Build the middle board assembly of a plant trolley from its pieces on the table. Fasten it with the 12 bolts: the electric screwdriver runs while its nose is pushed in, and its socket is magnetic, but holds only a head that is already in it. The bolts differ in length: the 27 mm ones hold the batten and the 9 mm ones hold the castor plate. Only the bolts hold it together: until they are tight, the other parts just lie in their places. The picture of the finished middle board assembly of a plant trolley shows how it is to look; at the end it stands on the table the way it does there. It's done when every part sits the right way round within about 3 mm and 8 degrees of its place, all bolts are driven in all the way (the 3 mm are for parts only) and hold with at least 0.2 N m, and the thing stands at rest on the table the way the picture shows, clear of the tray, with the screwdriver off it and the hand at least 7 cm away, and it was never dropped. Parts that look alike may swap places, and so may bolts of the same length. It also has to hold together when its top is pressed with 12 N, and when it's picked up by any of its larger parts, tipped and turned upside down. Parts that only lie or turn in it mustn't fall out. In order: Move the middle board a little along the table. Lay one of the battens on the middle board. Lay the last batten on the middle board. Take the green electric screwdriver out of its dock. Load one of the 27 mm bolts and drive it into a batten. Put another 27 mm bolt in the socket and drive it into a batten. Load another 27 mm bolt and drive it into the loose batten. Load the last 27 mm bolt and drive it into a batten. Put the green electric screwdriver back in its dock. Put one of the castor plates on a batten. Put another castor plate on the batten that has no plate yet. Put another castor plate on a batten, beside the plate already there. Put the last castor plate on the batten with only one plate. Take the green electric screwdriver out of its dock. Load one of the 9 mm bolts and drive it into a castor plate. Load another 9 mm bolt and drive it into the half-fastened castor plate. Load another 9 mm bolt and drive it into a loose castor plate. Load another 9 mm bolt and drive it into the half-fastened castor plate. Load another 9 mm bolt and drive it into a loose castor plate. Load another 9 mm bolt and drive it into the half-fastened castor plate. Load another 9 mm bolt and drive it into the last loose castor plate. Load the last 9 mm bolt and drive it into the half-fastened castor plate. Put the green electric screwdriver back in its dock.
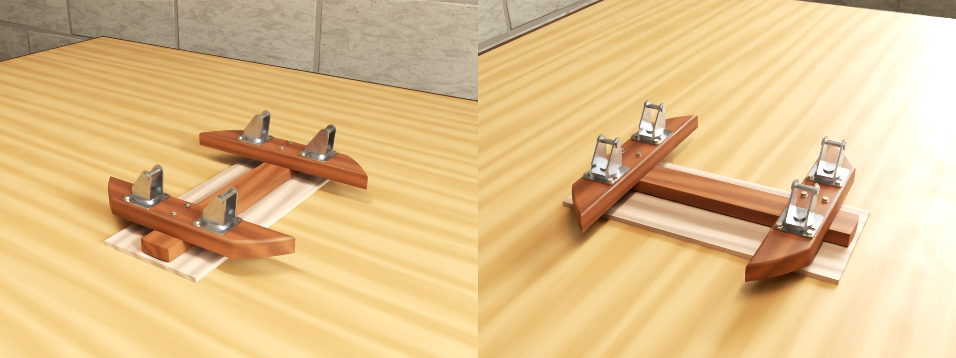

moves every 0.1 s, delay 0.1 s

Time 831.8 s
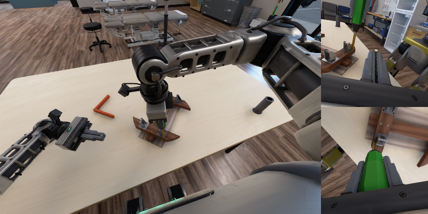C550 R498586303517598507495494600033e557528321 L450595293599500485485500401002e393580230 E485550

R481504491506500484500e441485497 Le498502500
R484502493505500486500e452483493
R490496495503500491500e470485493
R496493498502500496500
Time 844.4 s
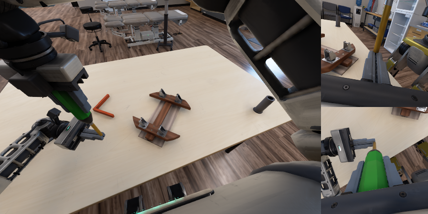C550 R449557293500600500600500497033e520498305 L450594293599500485485500401001e392580230 E485550

hold
R500499500
hold
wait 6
R500499500499500500500
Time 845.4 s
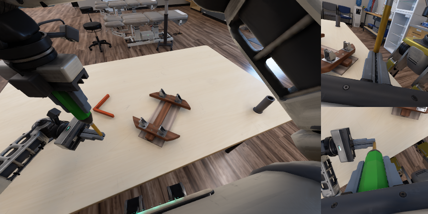C550 R449557293500600500600500497033e520498305 L450594293599500485485500401002e392580230 E485550

hold
hold
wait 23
L500500500500500500514
L500500500500500500510
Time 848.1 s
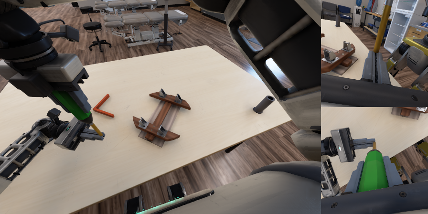C550 R449557293500600500600500497033e520498305 L450594293599500485485500401002e392580230 E485550

hold
hold
R501499501
R505500504 L496500501
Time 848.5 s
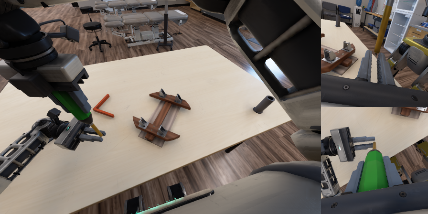C550 R449557293500600499600500497033e520498305 L450594293599500485485500401012e392580230 E485550

R510501508 L490500502
R518503515 L483501504497497501500
R526506520 L478502507493493502503
R533507526 L473503510489489504500
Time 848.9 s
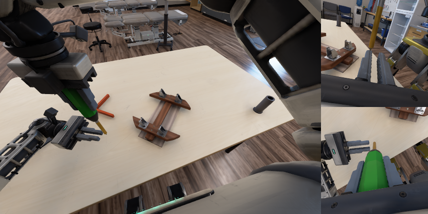C550 R453558296500600499600500497033e525498308 L446594294599500487487498401012e392579230 E485550

R536508530 L471505512485485505494
R537508531 L470507513482481506500
R537509529 L470508513479479507500
R536509528 L470508513478478507500
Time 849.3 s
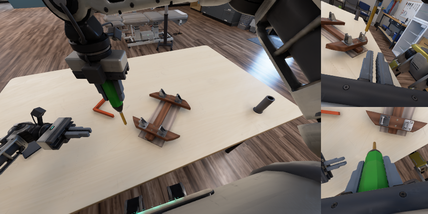C551 R470562310499600499600501497033e545501315 L432597299599508511513473405007e385573223 E485550

R532511526 L470509513478478508500
R525513520 L469509513479478508500
R518517514 L469509512479478507500
R510519508 L469509511479478507500
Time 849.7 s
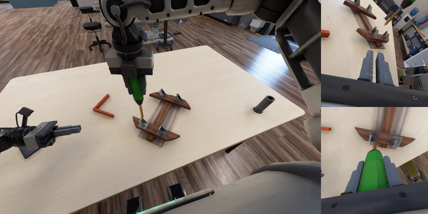C551 R482567320499600499600501497033e554504316 L420600304591525534542451424007e381566217 E485550

R505521504 L468509511478479507500
R502520501 L467509512478479507500
R500516500 L467509512479478508500
R500511499 L467510510479478508500
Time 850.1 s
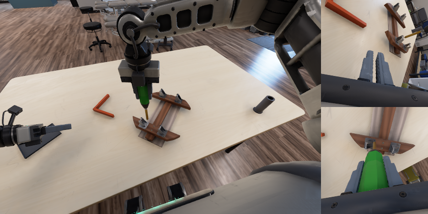C550 R485577322500600499600500497033e556510318 L404604310571550550569437466007e376555214 E485550

R500506499 L467510509478478507500
R500503500 L467510509478478507500
L467509508478478508500
L467509507478478508500
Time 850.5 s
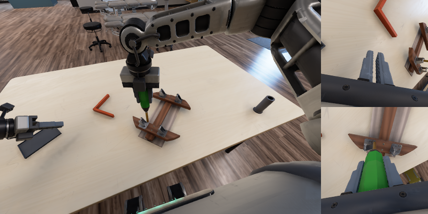C550 R485580322500600499600500497033e556511318 L392608314550571550580440505007e374551217 E485550

L467508506478477507500
L467508505478477507500
L467508505479478508500
L469509505480480507500
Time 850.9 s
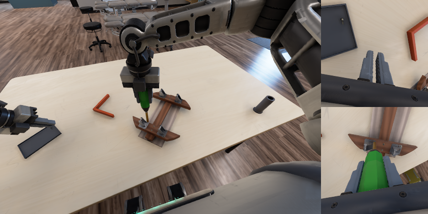C550 R485580322500600499600500497033e556511318 L377612316527589536576457549007e375551226 E485550

L473511504481482506500
L480514502485485505500
L486517501490490504500
L492520500495495502500
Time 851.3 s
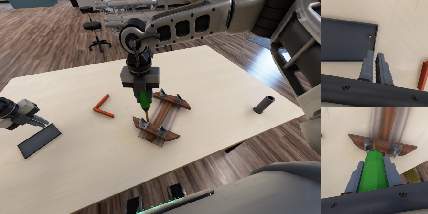C551 R485580322500600499600500497033e556511318 L366616318511598516562481576007e379552240 E485550

L497519500498498501500
L500515499
L500509500
hold
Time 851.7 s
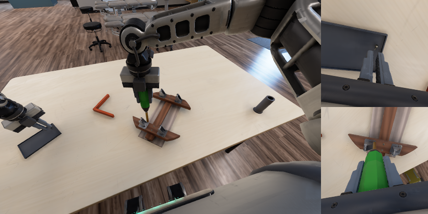C551 R485580322500600499600500497033e556511318 L364625318508599511559486580007e381555245 E485550

L501501500
hold
hold
hold
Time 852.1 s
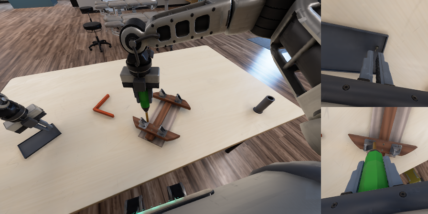C551 R485580322500600499600500497033e556511318 L364625318508599512559486580007e381555245 E485550

hold
hold
hold
hold
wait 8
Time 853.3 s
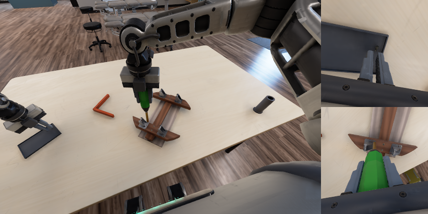C550 R485580322500600499600500497033e556511318 L364625318508599512559486580007e381555245 E485550

hold
hold
hold
hold
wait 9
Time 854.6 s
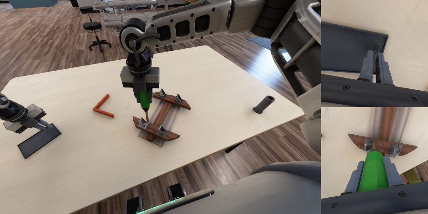C550 R485580322500600499600500497033e556511318 L364625318508599512559486580007e381555245 E485550

hold
hold
hold
hold
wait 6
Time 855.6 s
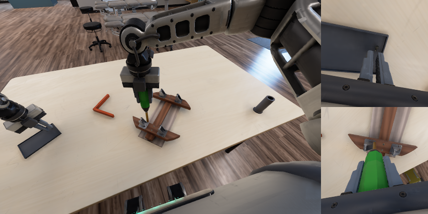C550 R485580322500600499600500497033e556511318 L364625318508599512559486580007e381555245 E485550

hold
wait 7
L500502501
R500500500 L501503502
R500501500 L502504502
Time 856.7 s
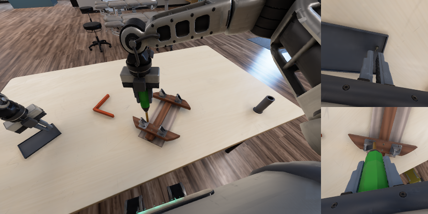C550 R485580322500600499600500497033e556511318 L364625318508599512559486580007e382555245 E485550

R500502500 L501505501
R500502500 L500506500500500500503
R500501500e499497500 L500505500500500500503
R500500500 L500504500500500500497
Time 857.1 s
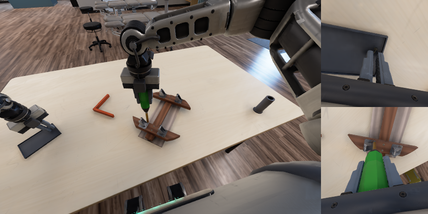C550 R485581322500600499600500497033e556512318 L364628319508599512559486580010e382556246 E485550

hold
R499500500
L500500500
R499499499
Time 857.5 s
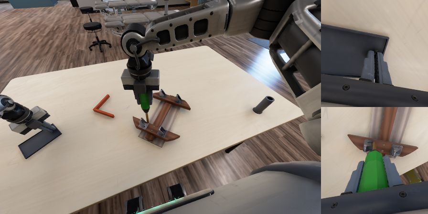C550 R485583322500600499600500497033e555512318 L364629319508599511559486580004e383557247 E485550

hold
R501499499 L499500501
L499501501496500503500
R501499501 L499502501490500508500
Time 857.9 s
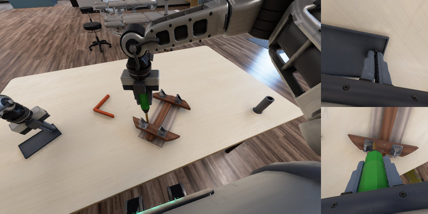C550 R485583322500600500600500497033e555512318 L364629319508599511559486580004e383557247 E485550

R500500501 L499502501490500508500
R500501500
R499501499 L498501501
L499501500500500500500
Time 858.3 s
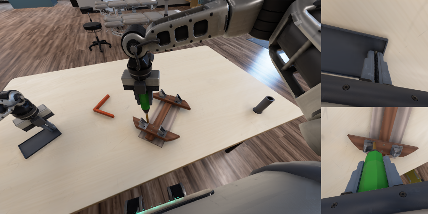C551 R485583322500600499600500497033e555512318 L364630319500600500559500581004e386556253 E485550

L499501500
R500499500 L499501500500500500495
hold
hold
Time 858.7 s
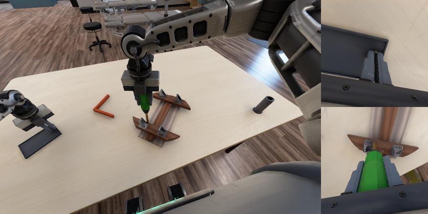C550 R485584322500600499600500497033e555512319 L363630319500600500559500581003e386556254 E485550

L500502500
hold
hold
hold
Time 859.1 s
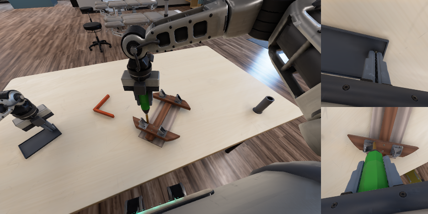C550 R485584322500600500600500497033e555512319 L363630319500600500559500581002e386556254 E485550

hold
hold
hold
hold
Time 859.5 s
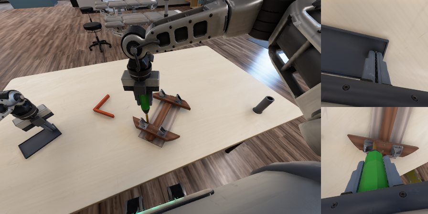C550 R485584322500600500600500497033e555512319 L363630319500600500559500581002e386556254 E485550

hold
hold
hold
hold
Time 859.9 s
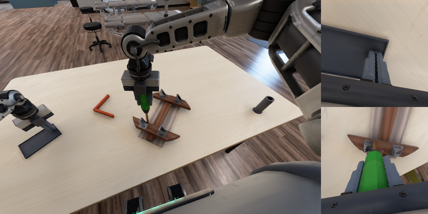C550 R485584322500600500600500497033e555512319 L363630319500600500559500581002e386556254 E485550

hold
hold
hold
hold
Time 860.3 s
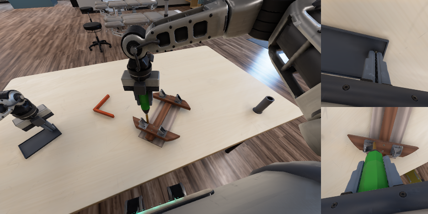C550 R485584322500600499600500497033e555512319 L363630319500600500559500581002e386556254 E485550

hold
hold
hold
hold
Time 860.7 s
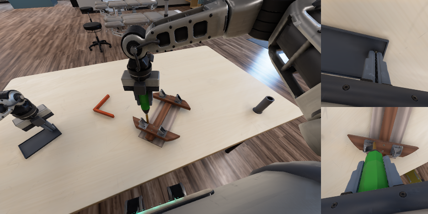C550 R485584322500600500600500497033e555512319 L363630319500600500559500581002e386556254 E485550

hold
hold
hold
hold
